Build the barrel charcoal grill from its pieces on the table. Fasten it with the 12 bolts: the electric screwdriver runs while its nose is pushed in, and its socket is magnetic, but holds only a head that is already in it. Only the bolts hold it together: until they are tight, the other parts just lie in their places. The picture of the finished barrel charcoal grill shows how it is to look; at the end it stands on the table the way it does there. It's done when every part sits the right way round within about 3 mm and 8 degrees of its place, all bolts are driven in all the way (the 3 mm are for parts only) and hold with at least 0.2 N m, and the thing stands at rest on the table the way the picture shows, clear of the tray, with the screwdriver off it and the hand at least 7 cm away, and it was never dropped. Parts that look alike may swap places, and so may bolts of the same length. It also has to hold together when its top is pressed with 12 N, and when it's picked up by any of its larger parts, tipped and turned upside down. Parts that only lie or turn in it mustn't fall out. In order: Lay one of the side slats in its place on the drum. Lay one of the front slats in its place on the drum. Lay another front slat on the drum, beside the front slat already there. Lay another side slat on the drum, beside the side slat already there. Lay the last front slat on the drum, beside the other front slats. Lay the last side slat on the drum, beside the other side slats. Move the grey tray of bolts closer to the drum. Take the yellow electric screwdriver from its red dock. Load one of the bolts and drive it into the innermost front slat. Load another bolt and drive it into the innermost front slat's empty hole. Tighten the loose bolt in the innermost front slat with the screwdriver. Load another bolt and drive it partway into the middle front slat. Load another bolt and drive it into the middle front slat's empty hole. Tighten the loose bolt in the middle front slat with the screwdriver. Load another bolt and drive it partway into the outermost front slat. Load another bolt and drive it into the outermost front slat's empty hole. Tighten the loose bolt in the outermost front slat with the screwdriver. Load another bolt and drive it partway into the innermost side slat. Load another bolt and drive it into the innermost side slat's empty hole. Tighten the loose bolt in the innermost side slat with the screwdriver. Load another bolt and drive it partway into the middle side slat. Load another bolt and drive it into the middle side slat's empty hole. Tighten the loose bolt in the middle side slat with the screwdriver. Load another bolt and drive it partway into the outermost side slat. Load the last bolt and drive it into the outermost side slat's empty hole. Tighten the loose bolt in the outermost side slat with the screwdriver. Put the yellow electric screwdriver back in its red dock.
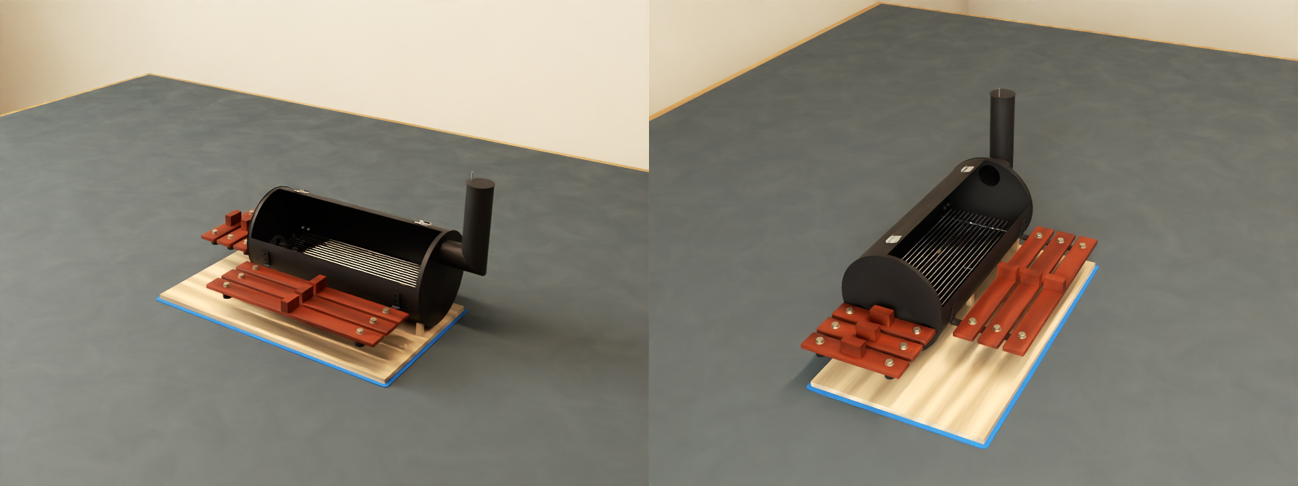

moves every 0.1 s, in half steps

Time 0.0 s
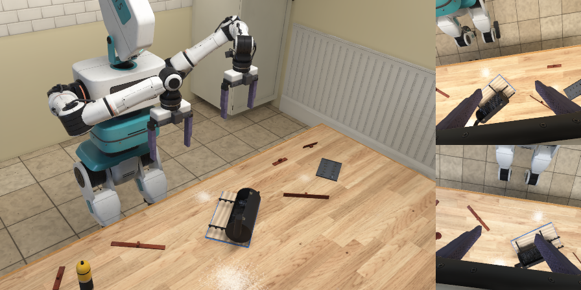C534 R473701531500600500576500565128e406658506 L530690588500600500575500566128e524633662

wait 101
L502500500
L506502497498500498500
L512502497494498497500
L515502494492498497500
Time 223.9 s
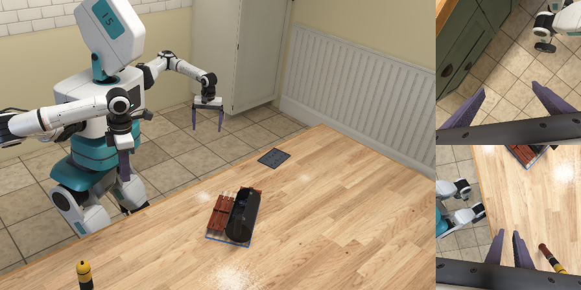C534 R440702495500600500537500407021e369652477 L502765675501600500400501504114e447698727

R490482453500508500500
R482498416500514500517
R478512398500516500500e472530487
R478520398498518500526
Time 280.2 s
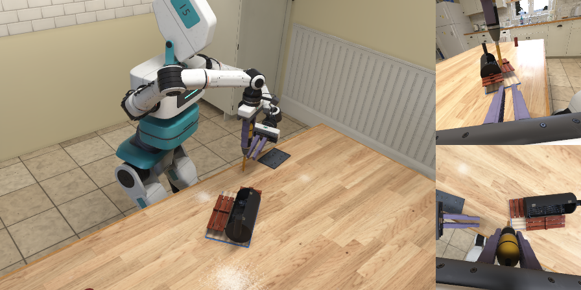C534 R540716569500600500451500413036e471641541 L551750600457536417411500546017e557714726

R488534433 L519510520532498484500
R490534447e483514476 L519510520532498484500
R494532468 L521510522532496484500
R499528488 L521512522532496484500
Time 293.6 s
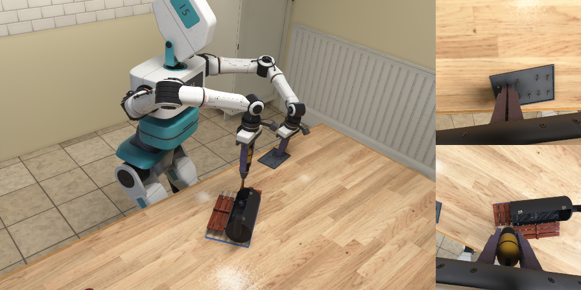C534 R539732555499600499451498413036e471648534 L591775643488599511434501425002e568688701

R497502504
R496502500
R496502497
R498500496
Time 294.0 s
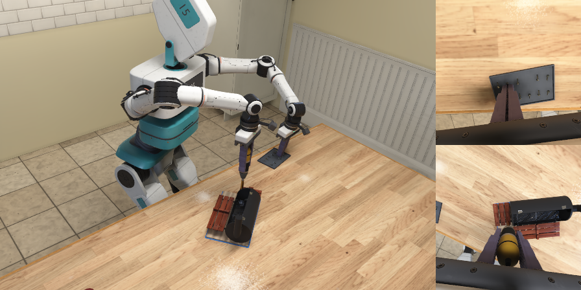C534 R539732555500600499451499413036e470648533 L591775643488599511434501425002e568688701

R502500496
R506502497
R506502499
R504502503
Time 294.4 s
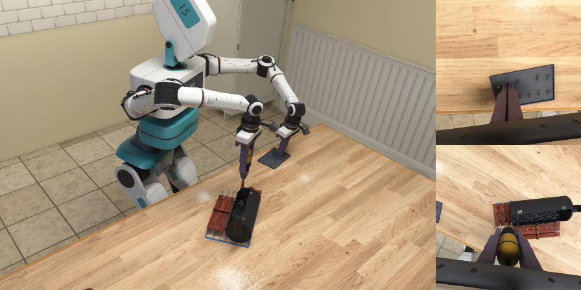C534 R539732555499600500451499413036e471648533 L591775643488599511434501425002e568688701

R503502506
R501500506
R499500506
R498502504
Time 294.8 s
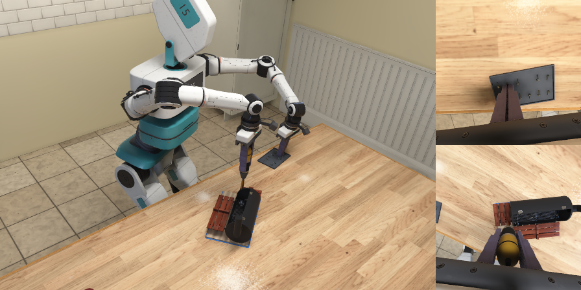C534 R539732555499600498452498413036e471648534 L591775643488599511434501425002e568688701

R500502498
hold
hold
hold
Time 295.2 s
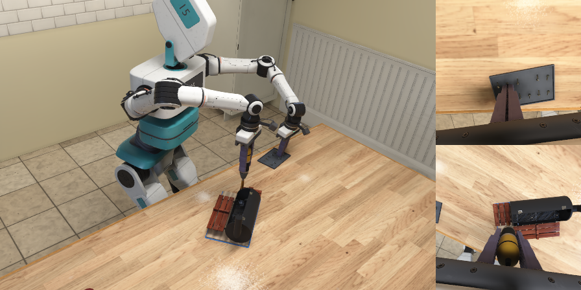C534 R539732555500600499451499413036e470648534 L591775643488599511434501425002e568688701

hold
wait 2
R500502498
hold
R502502498
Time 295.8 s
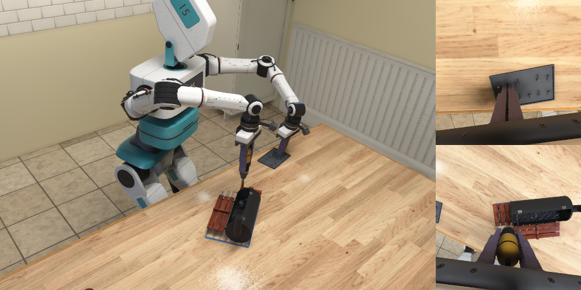C534 R539732555500600500451499413036e470648533 L591775643488599511434501425002e568688701

R504502500
R504502503
R503502506
R501502506
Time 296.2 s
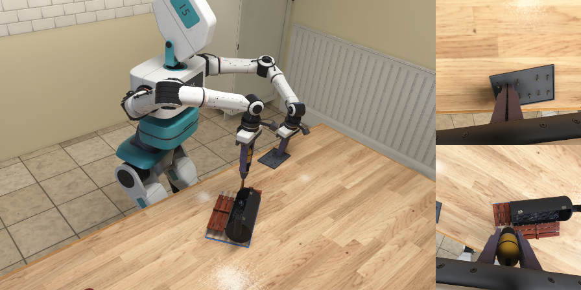C534 R539732555499600499451498413036e471648534 L591775643488599511434501425002e568688701

R497502504
R496502502
R496502498
R498502496
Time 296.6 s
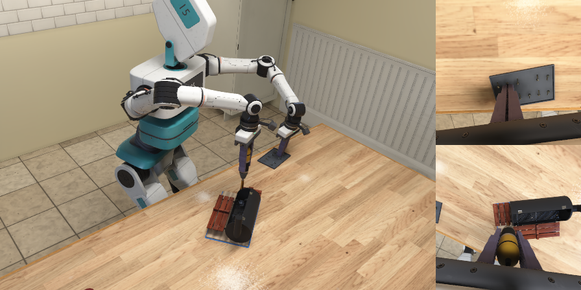C534 R539732555500600499451499413036e470648533 L591775643488599511434501425002e568688701

R499502494
R504502498
R506502499
R504502503
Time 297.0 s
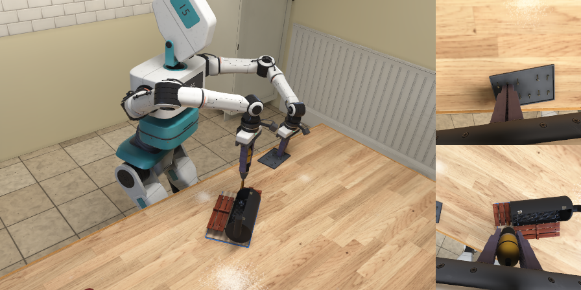C534 R539732555499600500451499413036e470649533 L591775643488599511434501425002e568688701

R502502504
R501500506
R499500506
R495502505
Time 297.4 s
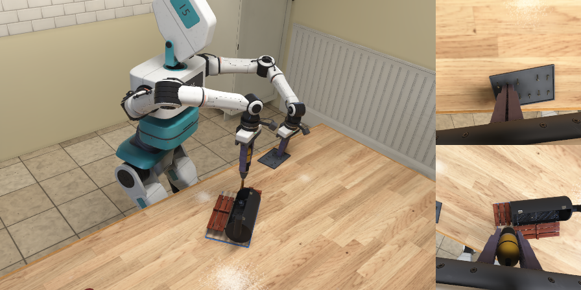C534 R539732555500600498451498413036e470648534 L591775643488599511434501425002e568688701

R494502501
R496502497
R497502494
R501504494
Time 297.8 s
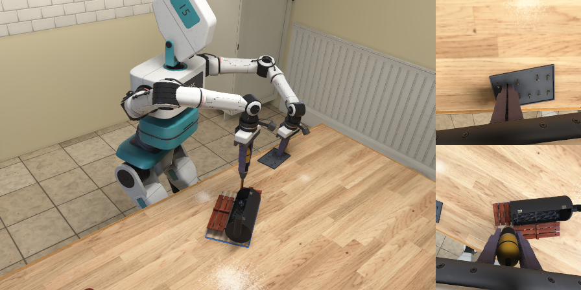C534 R539732555501600500452500413036e469648533 L591775643488599511434500425002e568688701

R505502495
R504502500
R502500504
hold
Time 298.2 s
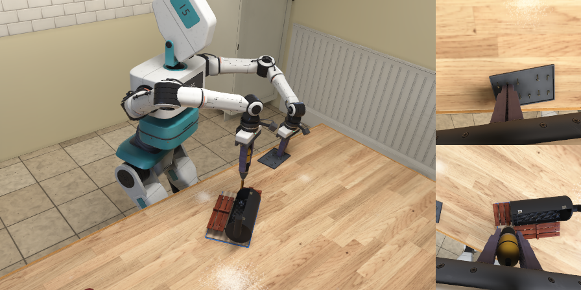C534 R539732555500600500451500413036e470649533 L591775643488599511434501425002e568688701

hold
hold
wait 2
R500502500
R500504502
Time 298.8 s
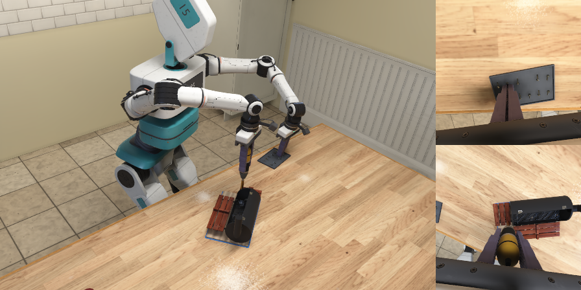C534 R539732555500600499451499413036e470648533 L591775643488599511434501425002e568688701

hold
R500506502
R500508500
hold
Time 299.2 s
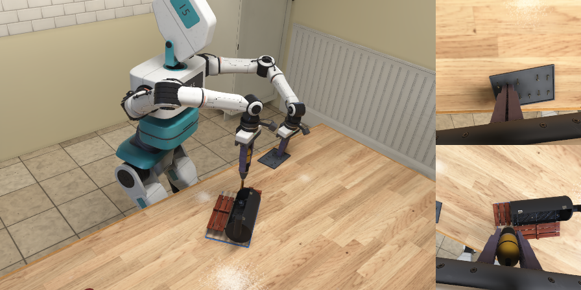C534 R539732555500600499451499413036e470648533 L591775643488599511434501425002e568688701

hold
R500506500
hold
hold
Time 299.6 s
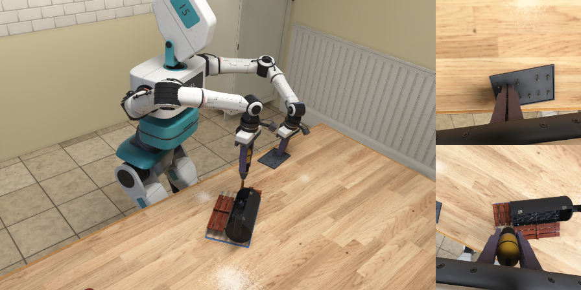C534 R539732555500600499451499413036e470649533 L591775643488599511434501425002e568688701

hold
R500506502
hold
hold
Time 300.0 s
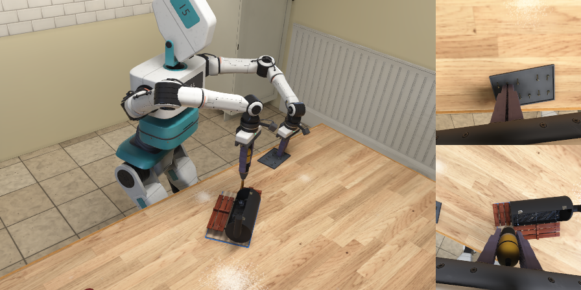C534 R539732555500600499451499413036e470649533 L591775643488599511434501425002e568688701

R500506500
hold
hold
hold
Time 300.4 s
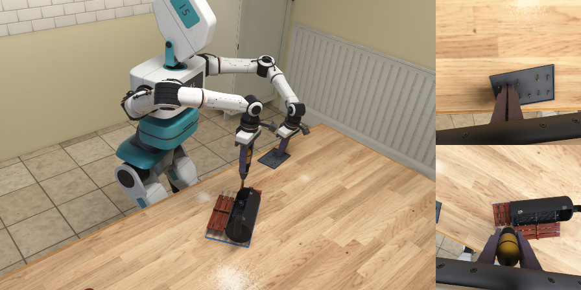C534 R539733555500600499452499413036e470649533 L591775643488599511434501425002e568688701

R500502502
R502496502
R502496502
hold
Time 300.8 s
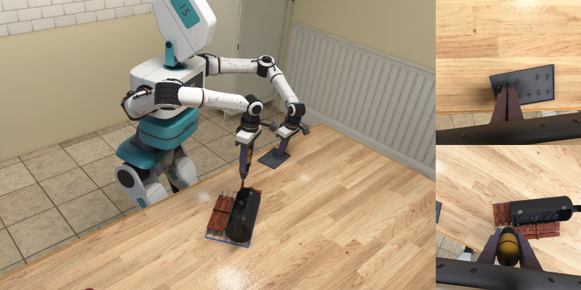C534 R539732555499600499451499413036e470649533 L591775643488599511434501425002e568688701

R500498502
hold
hold
hold
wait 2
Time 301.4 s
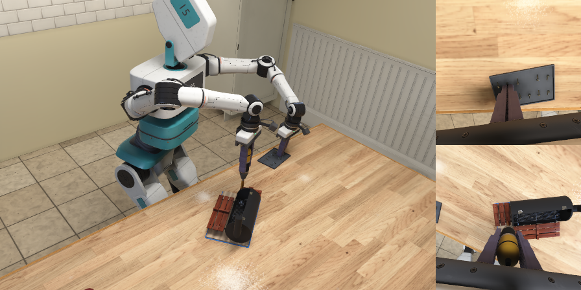C534 R539732555499600499451499413036e470648533 L591775643488599511434501425002e568688701

hold
hold
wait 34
L498494500
L498478500500504500500
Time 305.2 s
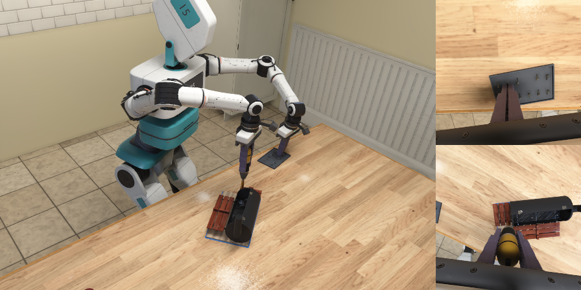C534 R539732555499600499451499413036e470648533 L591774643488599512434501425002e568688701

L496466497500512500500
L488468487500526500500
L484478482500534500500
L481484480500536500500
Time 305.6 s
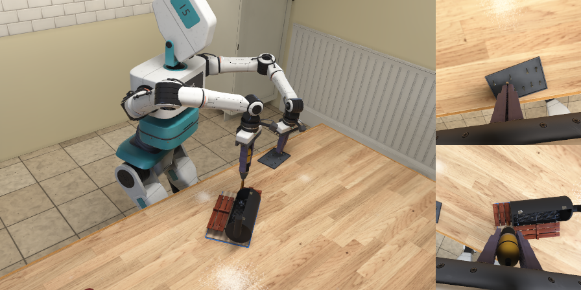C534 R539732555499600499451499413036e470648533 L589768640491599514420501440002e568685700

L478488481498536500500
L477488479498536500500
L477488477496536498500
L477488477496536498500
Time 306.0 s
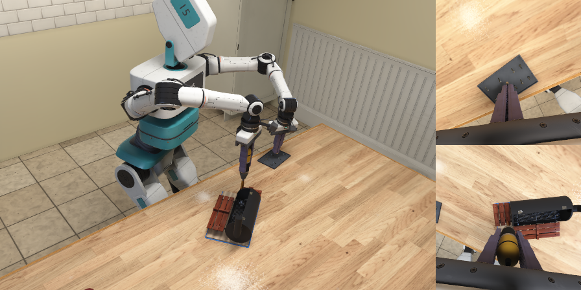C534 R539732555499600499451499413036e470648533 L583766635496599513406501465002e568684698

L477488479494536499500
L475486477492536499500e498486502
Re498494502 L475486475490534499500
L473486473488534499500
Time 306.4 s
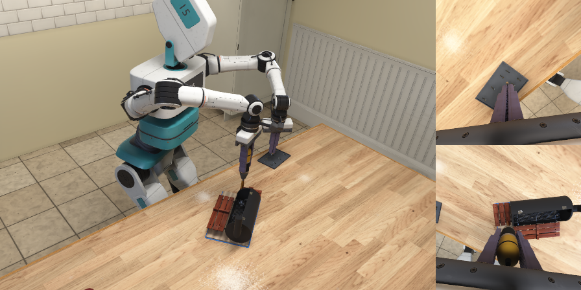C534 R539732555499600499451499413036e470648534 L578763629500600508400500491002e568681698

R500488504 L474486471486534500500
R501472508 L474486471484532500500
R501454526 L472482469480530502500
R500446550 L468480470478530505500
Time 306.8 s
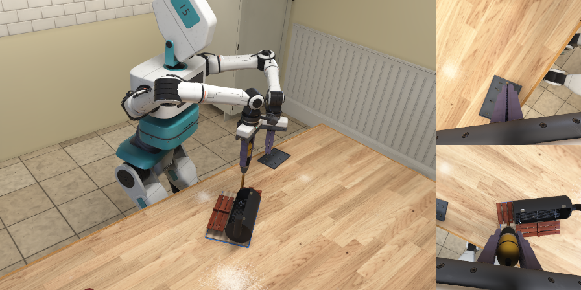C534 R540726559500600500451500413036e470646535 L571759623500600494401500516002e568681701

R503444574 L468482468477528507500
R505446588 L470484465475524507500
R507444592 L467484464473522509500
R509440592 L465482464471520512500
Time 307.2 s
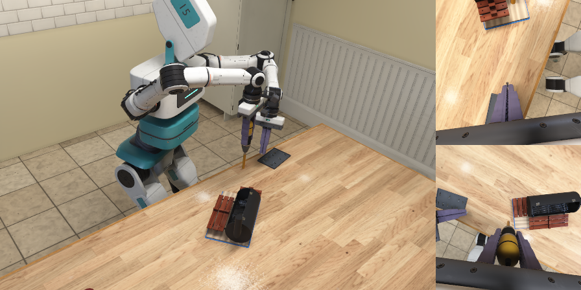C534 R541715576500600499451499413036e474639544 L565755616492597478405500532002e568683706

R508444586e519472558 L467482464469516512500
R507456578 L468482466467514514500
R507478560 L468482466466510516500
R506506532 L470484465466508516500
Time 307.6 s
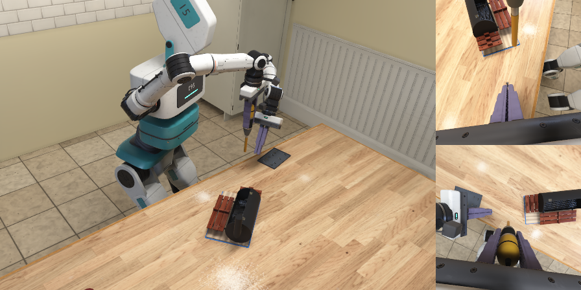C534 R543706593500600499451499413036e478635556 L557751607478586454410500543002e567689712

R503516510 L470488467468506516500
R500510502 L470490469468504516500
L470492469468504518500
L468492470468504518500
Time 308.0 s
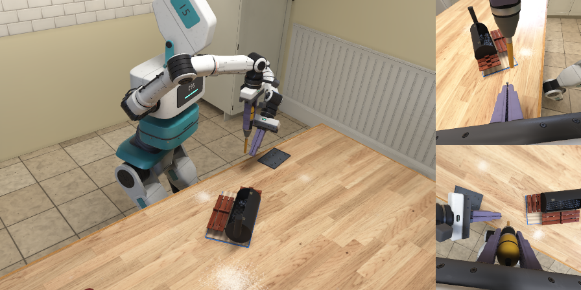C534 R543709594500600500451499413036e479636556 L551749601466569436412499547002e565698718

L473492475472502515500e490532517
L481494480477500511500
L488496487485500508500
hold
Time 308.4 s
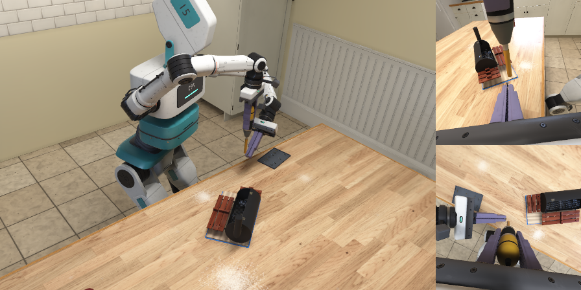C534 R543709594500600500451499413036e479636556 L547748597461557427412500547002e563704720

hold
hold
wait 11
R504498503
R511498509
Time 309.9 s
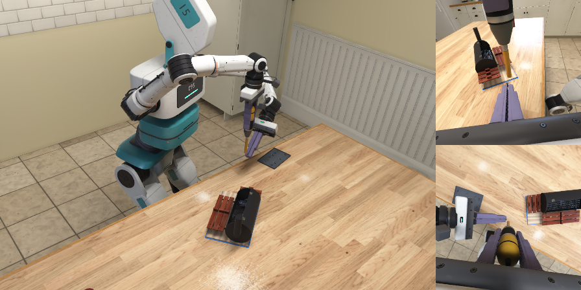C534 R543709594500600500451500413036e479636556 L547748597461556427412499547002e563704720

R515502510
R515506508
R511508505
R504506502 L500498500
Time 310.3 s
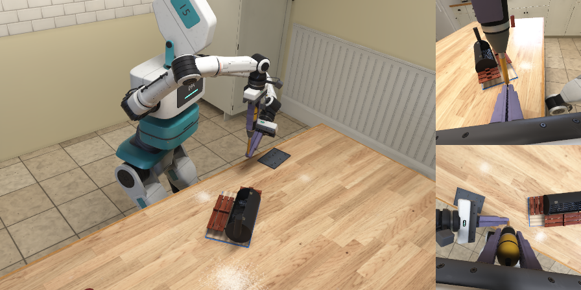C534 R546710596499600500451499413036e482637558 L547748597461556427412499547002e563704720

R500504500
R498502500
R498502500
hold
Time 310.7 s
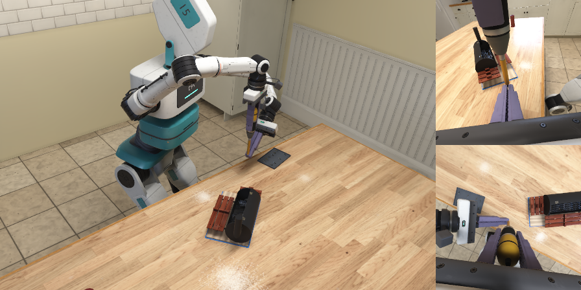C534 R546711596500600500451499413036e482637558 L547748597461556427412499547002e563704720

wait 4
R498500500
R498500498
R498498496
R498498496 L498498500498500500500
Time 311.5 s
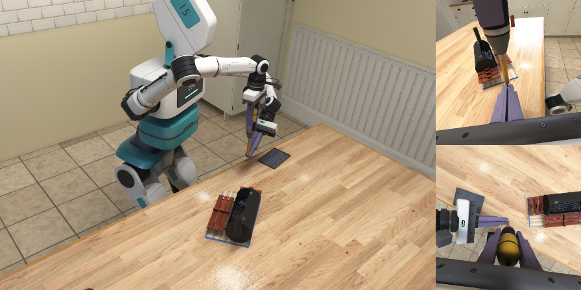C534 R546711595500600500451500413036e482637558 L547748597461556427412499547002e563704720

R498500498 L498500498489500505500
L496500498477500513500
L498500498474500515500
R502498502 L498498496473500513500
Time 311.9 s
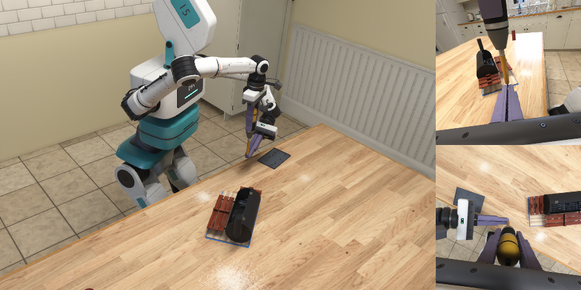C534 R546711595500600500451500413036e482637557 L547748597456540419412499547002e560711723

L500498496481498508500
hold
L500498500500500500500
hold
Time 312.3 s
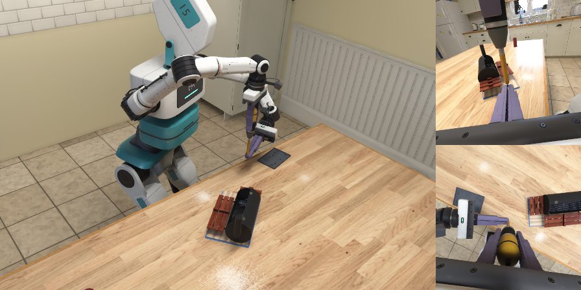C534 R546711595500600500451499413036e482637558 L547748596456535417412500547002e558716724

hold
L498500500500500500509
hold
hold
L500498500
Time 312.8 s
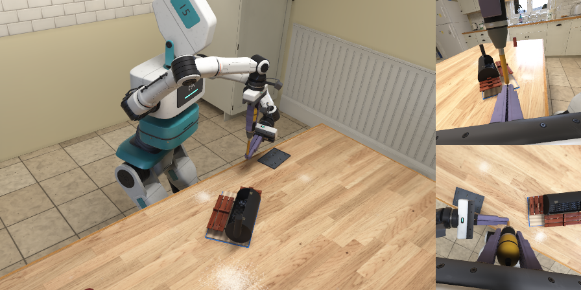C534 R546711595499600499451499413036e482637558 L546748596456535417412500547002e558716724

hold
hold
L500498500498500502509
hold
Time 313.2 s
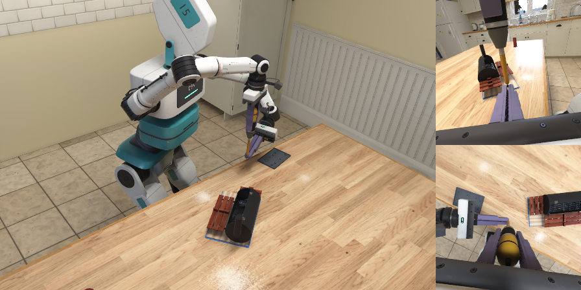C534 R546711596500600499451499413036e482637558 L547748596456534417412499547003e558716724

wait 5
R500500500
R500502500
R500504500
R500506500
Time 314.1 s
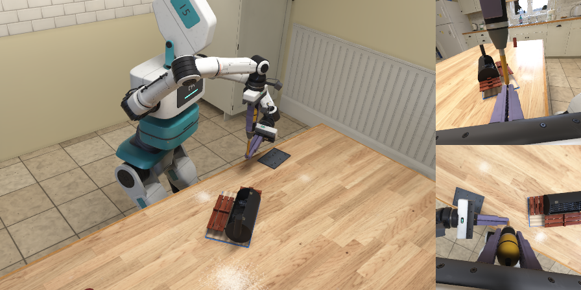C534 R546712596500600499451499413036e482637558 L547748596456534417412499547003e558716724

R498504500
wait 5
R500502500
L500498500498500500500
L498498498487500506500
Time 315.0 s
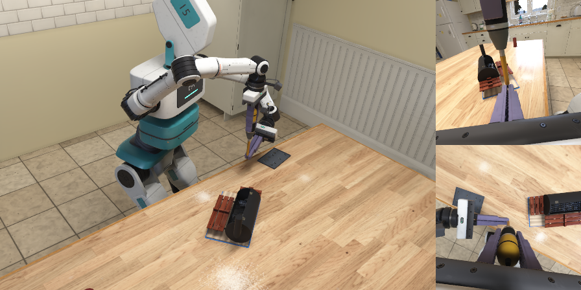C534 R546712595500600500451499413036e482637557 L547748596456534417412499547003e558716724

L498498496475500513500
L497498494472500515500
R500502502 L497496494474500515500
R500504502 L498494496475500513500
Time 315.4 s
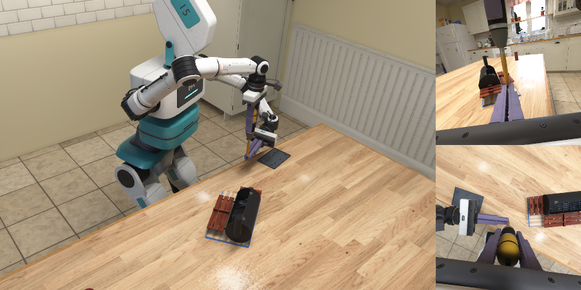C534 R546712595499600499451499413036e482637558 L546748596453516413412499547003e552727724

R500506500 L498494498479500511500
R500506500 L498494498485500508500
R500506500 L498494496489500505500
R500506500
